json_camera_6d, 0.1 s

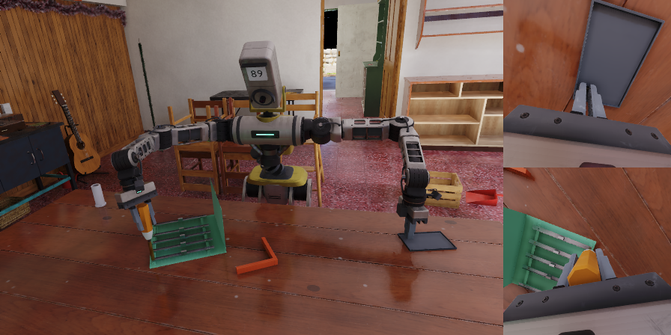R -327 175 992, 25 95 19, -66 31 -68, 33. L 532 226 1079, 6 93 37, 0 37 -93, 6. Base. Camera 1417, -6 -93 -37
{"right": {"position": [-0.327, 0.175, 0.992], "rotation": [0.705, -0.051, -0.707, -0.662, 0.310, -0.682], "gripper": 0.033}, "left": {"position": [0.532, 0.226, 1.079], "rotation": [0.998, -0.058, -0.022, 0.001, 0.372, -0.928], "gripper": 0.006}, "base": [0.000, 0.000, 0.000]}

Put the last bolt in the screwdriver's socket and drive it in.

{"right": {"position": [-0.327, 0.174, 0.992], "rotation": [0.705, -0.051, -0.707, -0.662, 0.309, -0.683], "gripper": 0.023}, "left": {"position": [0.533, 0.226, 1.079], "rotation": [0.998, -0.058, -0.022, 0.001, 0.371, -0.929], "gripper": 0.021}, "base": [0.000, 0.000, 0.000]}
